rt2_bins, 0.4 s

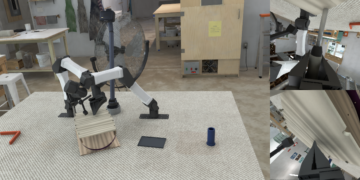R 273 -41 128, 66 31 -68, -74 16 -65, 0. L 274 -180 221, -59 -76 -27, 79 -61 0, 29. Camera 1657 535 852, -91 -20 -37, -18 98 -8

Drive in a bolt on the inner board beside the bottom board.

0 128 128 128 128 128 128 255 128 128 128 128 128 128 189
